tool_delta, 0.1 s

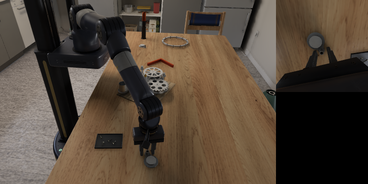R 40 659 528, -1 100 1, -99 -1 -15, 34. Base. Camera 1439, 0 57 82, 100 -1 0

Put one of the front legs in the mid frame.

R500500500500500500468 B500500500
